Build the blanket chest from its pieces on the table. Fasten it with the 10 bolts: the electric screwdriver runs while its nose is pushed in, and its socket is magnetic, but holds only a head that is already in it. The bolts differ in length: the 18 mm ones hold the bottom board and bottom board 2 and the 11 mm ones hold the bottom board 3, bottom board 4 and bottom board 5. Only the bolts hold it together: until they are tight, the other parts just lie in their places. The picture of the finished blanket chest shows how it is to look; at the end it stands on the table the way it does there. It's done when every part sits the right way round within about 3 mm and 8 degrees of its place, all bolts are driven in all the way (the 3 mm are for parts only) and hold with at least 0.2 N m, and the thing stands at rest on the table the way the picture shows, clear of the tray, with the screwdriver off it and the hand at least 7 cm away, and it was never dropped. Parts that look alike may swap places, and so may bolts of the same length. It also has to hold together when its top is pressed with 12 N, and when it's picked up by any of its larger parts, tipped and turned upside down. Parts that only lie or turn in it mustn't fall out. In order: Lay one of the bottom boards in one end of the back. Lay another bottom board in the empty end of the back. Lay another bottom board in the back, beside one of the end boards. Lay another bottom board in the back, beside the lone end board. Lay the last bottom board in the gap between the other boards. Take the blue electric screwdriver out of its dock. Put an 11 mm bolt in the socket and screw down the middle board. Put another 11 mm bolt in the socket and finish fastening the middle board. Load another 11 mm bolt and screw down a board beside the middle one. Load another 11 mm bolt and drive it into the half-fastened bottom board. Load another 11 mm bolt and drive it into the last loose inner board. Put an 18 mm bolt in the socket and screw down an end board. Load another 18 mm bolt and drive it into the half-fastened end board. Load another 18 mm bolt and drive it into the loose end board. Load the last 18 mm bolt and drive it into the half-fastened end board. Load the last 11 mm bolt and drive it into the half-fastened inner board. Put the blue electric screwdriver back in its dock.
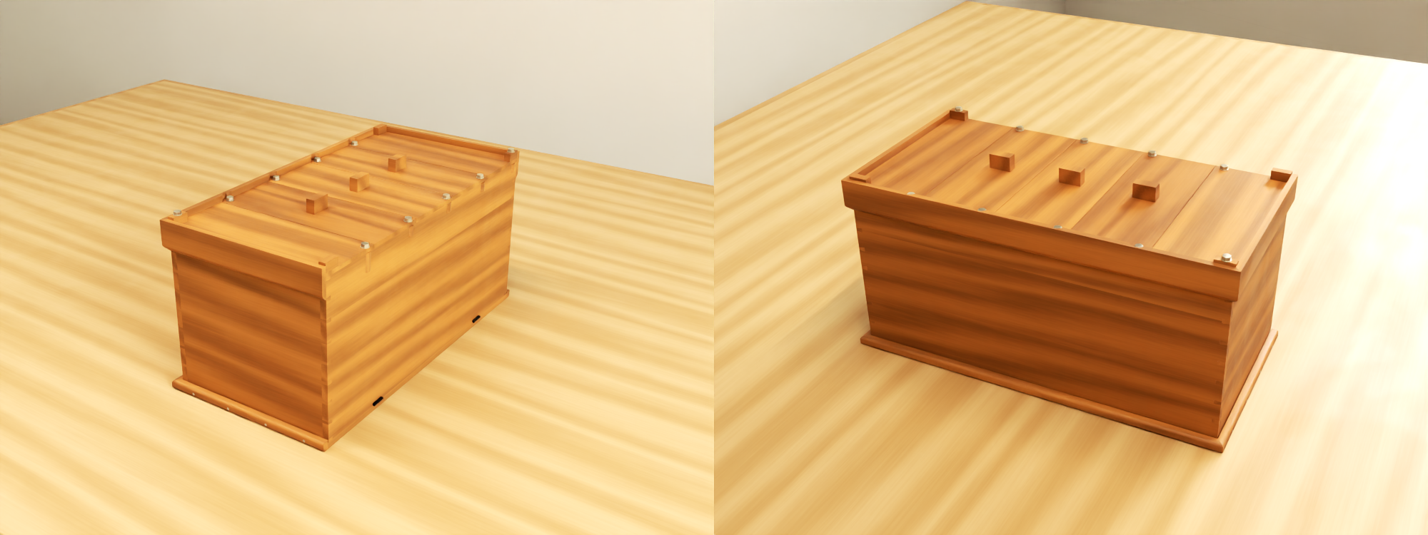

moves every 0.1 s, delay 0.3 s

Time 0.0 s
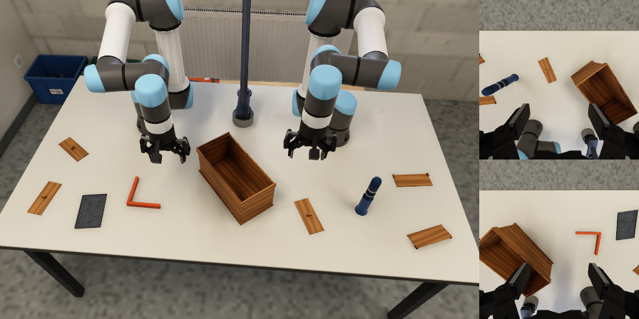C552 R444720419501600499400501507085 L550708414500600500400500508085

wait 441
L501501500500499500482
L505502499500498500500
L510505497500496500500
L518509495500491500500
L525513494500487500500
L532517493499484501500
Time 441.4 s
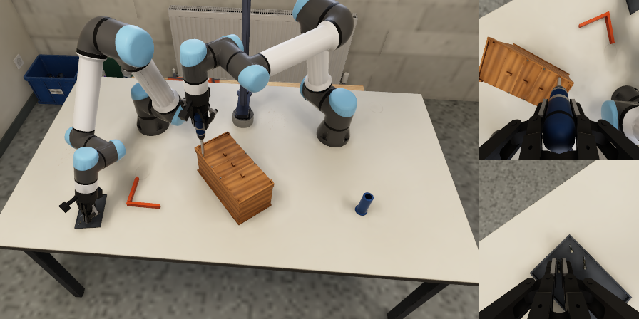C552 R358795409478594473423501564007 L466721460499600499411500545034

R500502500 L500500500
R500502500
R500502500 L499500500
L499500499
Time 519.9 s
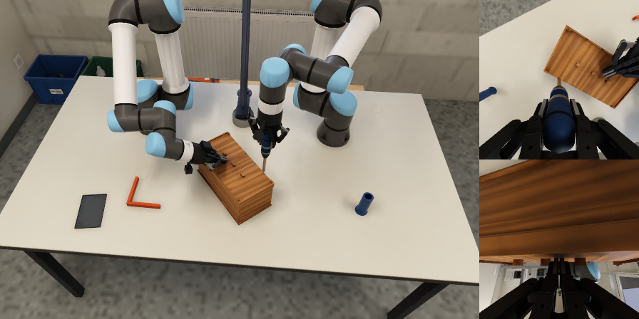C552 R485761453574562527465501594002 L520719440499600498411500545034

R486484490 L452486498501503500500
R478491485 L453486497501503501500
R473495483 L454486497500503501500
R471496482 L453486497500503501500
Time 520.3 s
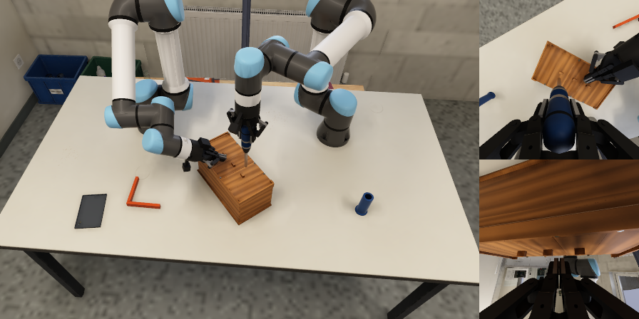C552 R483756452574562527465502594002 L503713439500600498413501549034

R472495482 L453486498500503501500
R473495481 L454487498500503501500
R474494482500500500500 L457488498500503500500
R475494483 L461490498500502500500
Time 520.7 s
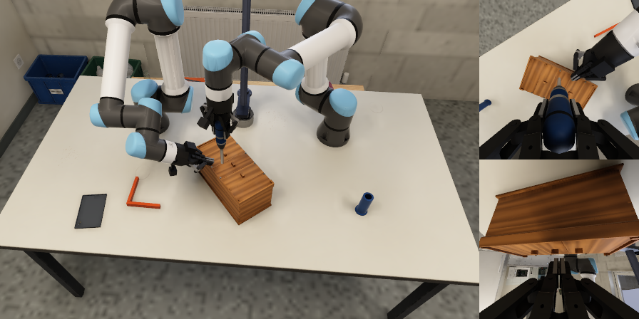C552 R470753443574562527465502594002 L480706438499600499415500553034

R481495487 L472492499500502501500
R487497492 L484496500
R494499496 L493498500
hold
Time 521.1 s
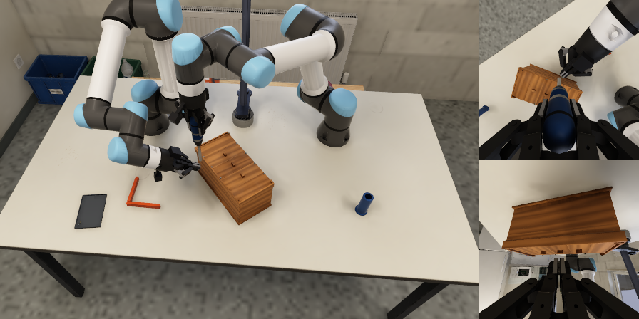C552 R461751436574562526465502594002 L465702437500600498417501556034

R500500500 L500499500
R500500500
hold
hold
hold
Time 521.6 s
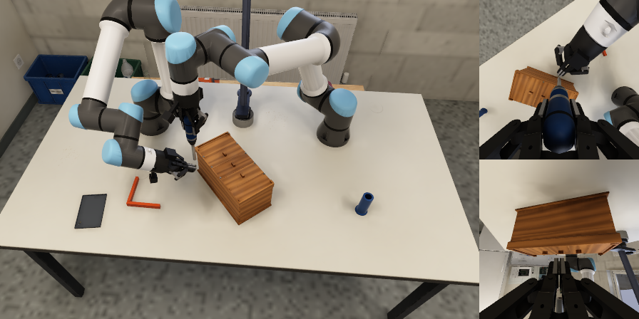C552 R458750435574562527465502594002 L462701437499600499417500556034

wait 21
L500501500500499500500
L500504499500497500500
L500506498500495500500
L501507499500495500500
L501506500500495500500
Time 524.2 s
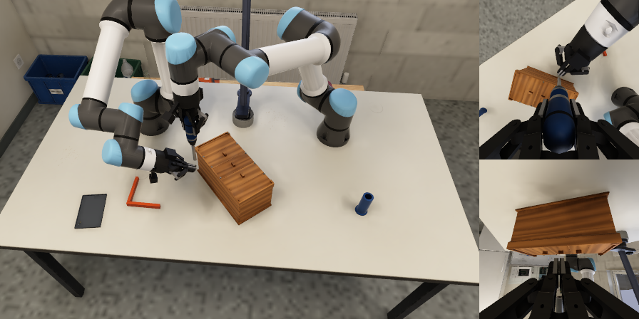C552 R458750435574562527465502594002 L462702437499600499416500555034

L500505500500495500500
L499505500500496500500
L499505500500497500500
L499505500500497500500
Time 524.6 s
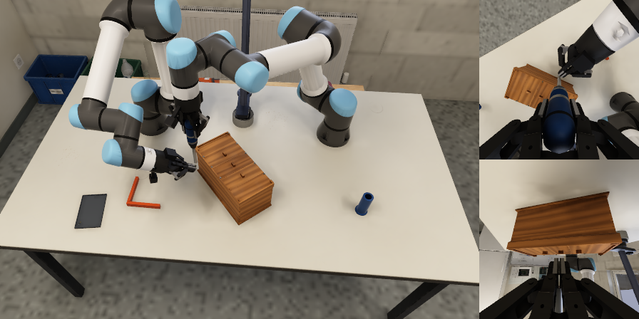C552 R458750435574562526465502594002 L462705436499600499412500548034

R500499500 L500504500500497500500
L500503500500498500500
L500501500
L500501500
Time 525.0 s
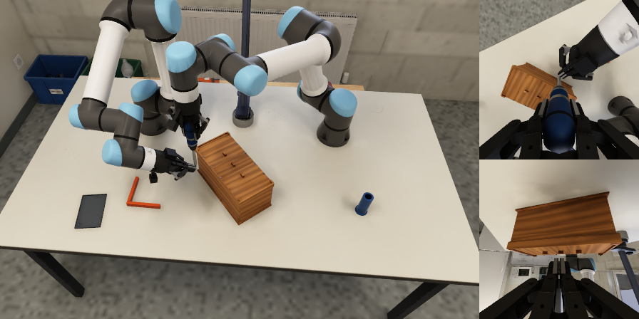C552 R458750435574562527465502594002 L462708436499600499410500544034

hold
L500500499
L500500499
L500501500
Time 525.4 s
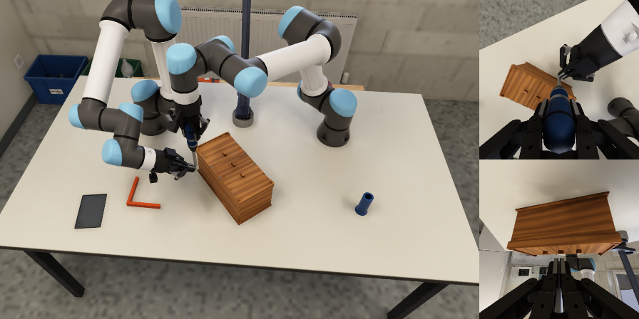C552 R458750435574562527465502594002 L462709436499600499410500543034

hold
hold
hold
hold
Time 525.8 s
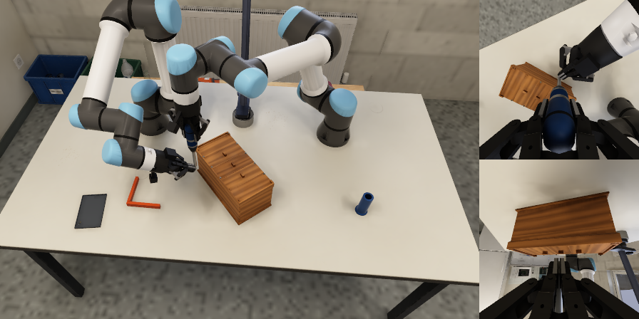C552 R458750435574562526465502594002 L462709436499600499410500543034

hold
hold
hold
L500499500
L501498500
hold
R499500500
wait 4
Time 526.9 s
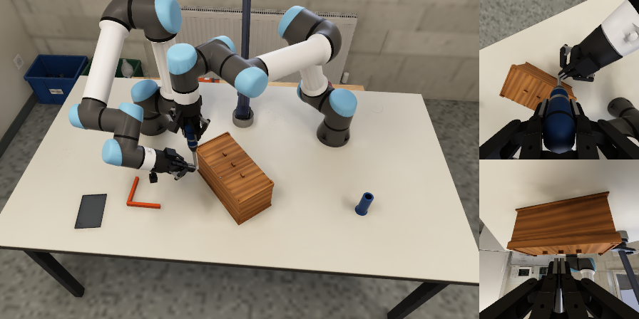C552 R458750435574562526465502594002 L462709436499600499410500543034

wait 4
L499499500
hold
L498500500
hold
L499501500
L499500500
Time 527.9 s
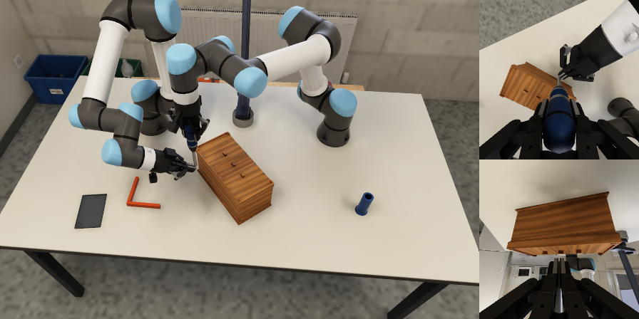C552 R458750435574562527465502594002 L462709436499600499410500543034

L499500501500497500500
L500500501500494501500
L501500501500494501500
L500499500500494501500
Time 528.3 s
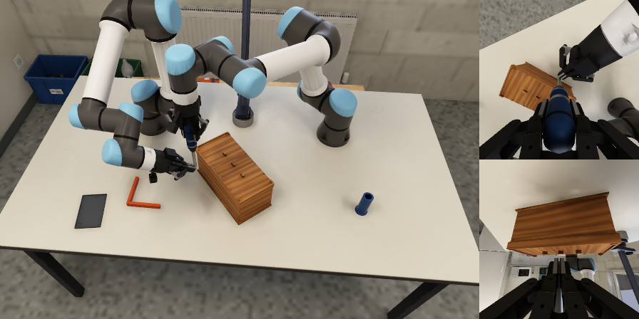C552 R458750435574562527465502594002 L461709436500600499410500543034

L500499500500499500500
L500499500500506500500
L500499500500510500500
L500499500500510500500
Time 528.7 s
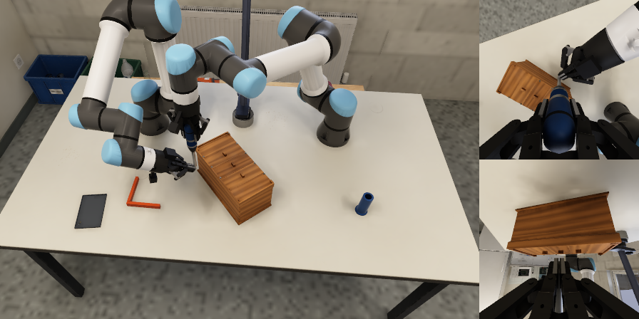C552 R458750435574562527465502594002 L462709436499600498406500535034

L500498500500509500500
L500498500500507501500
hold
L500499501500499500500
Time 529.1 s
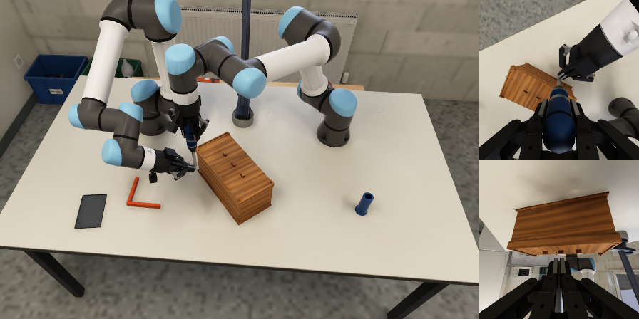C552 R458750435574562526465502594002 L462709436499600498412500547034

L500499501500497500500
L500499501501497500500
L500499501501498500500
L499499501
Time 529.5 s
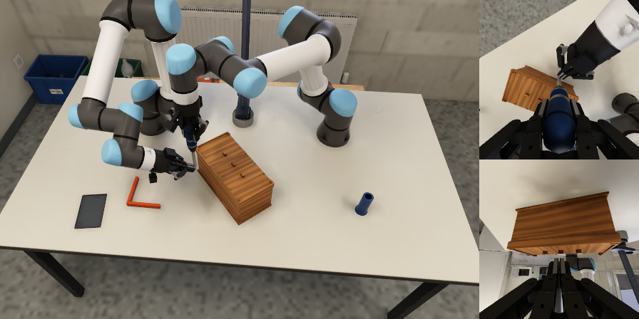C552 R458750435574562527465502594002 L462709437499600498413500550034

hold
hold
hold
hold
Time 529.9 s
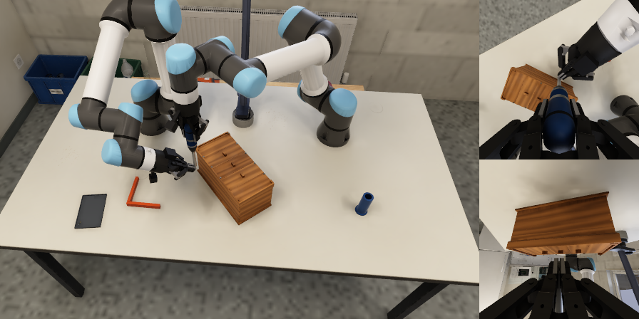C552 R458750435574562527465502594002 L461709437500600498412501548034

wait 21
R501501500500500500514
hold
R500500500500500500495 L501500499
R496500499
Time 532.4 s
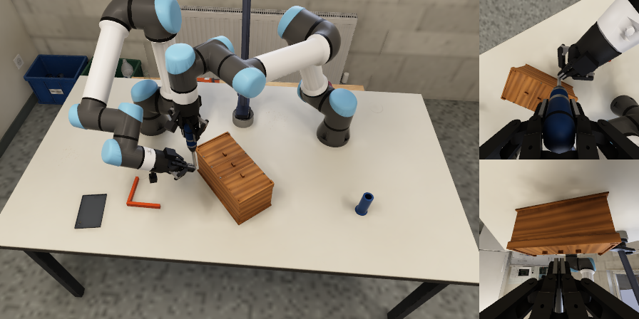C552 R458750435574562527465502594002 L461709437500600498412501548034

R491501497
R482503493 L500498500
R473504490500499501500 L500496500
R464509489498497506500 L501493499
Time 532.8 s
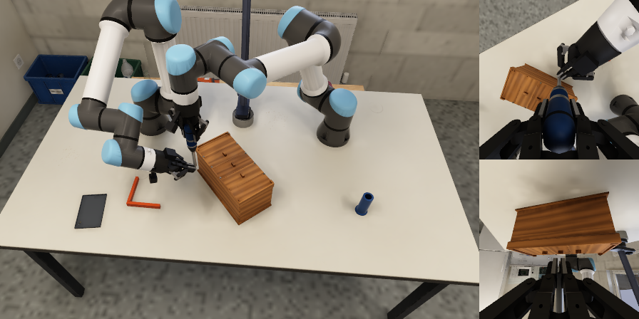C552 R457750435574562527465502594006 L461710437499600499412500548034

R460515489496494511500 L502490498
R459517490495491513500 L506493495
R458517490494490515500 L511498492
R460517490492491515500 L517502489500499500500
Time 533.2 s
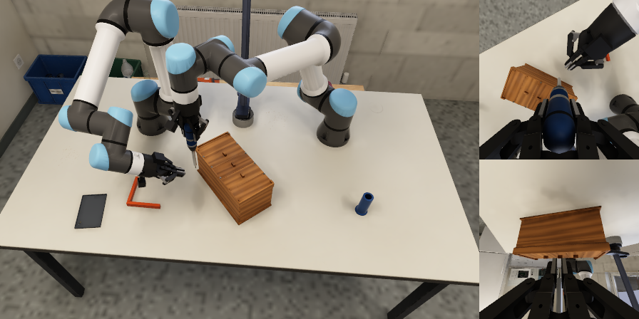C552 R444753430570566527462502593007 L462708436499600499412500548034

R463518491492491515500 L520503487
R463518491491490515500 L523504484
R463516491491490515500 L526504483
R464514491491491515500 L529505480500499500500
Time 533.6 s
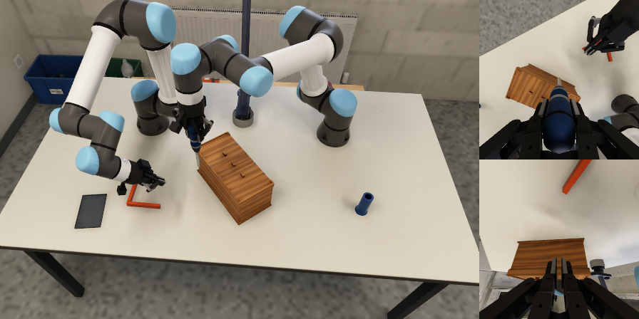C552 R426761426551581528450502587007 L467707433499600499412500547034

R464514491490491514500 L530506477
R463514491489491514500 L530508476500499499500
R463515492488491514500 L527507479
R462515491488491513500 L525507482499499500500
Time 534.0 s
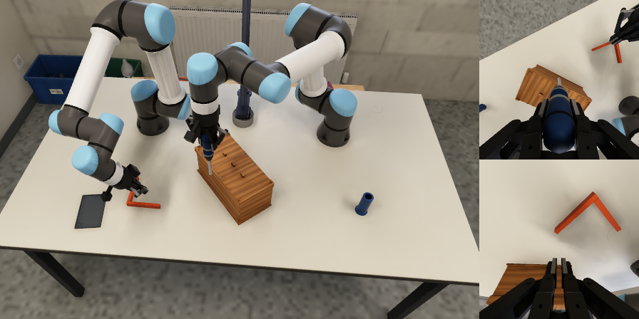C552 R410767421530593522438502579007 L479710425499600499411499546034

R462516491488491513500 L523505485
R464516491488491513500 L520504487
R463516490487490512500 L519504488
R463516490486490511500 L515503491500499499500
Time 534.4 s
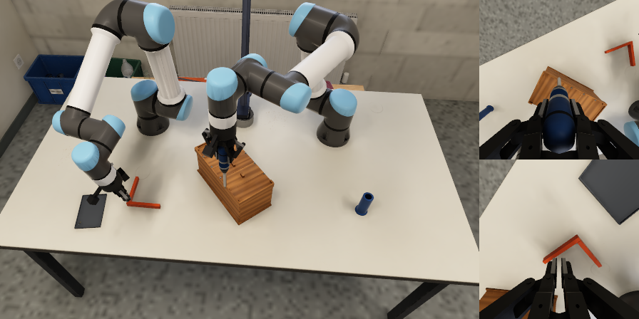C552 R394774417511599509428502569007 L491714416499600499411499545034

R464517492486491511500 L510501493
R465517492486491510500 L507501495
R464516492486491510500 L505500497
R465515492485491510500
